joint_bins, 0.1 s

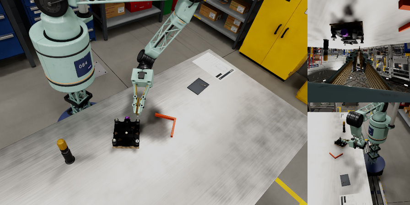R joints -33 77 133 -91 70 40, 536 -49 137, 39 -87 -31, 92 37 14, 7. Torso joints 303. Base. Camera 877 -629 1011, -26 59 -76, 86 50 9

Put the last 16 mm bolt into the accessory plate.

132 133 129 126 134 124 0 128 128 128 128
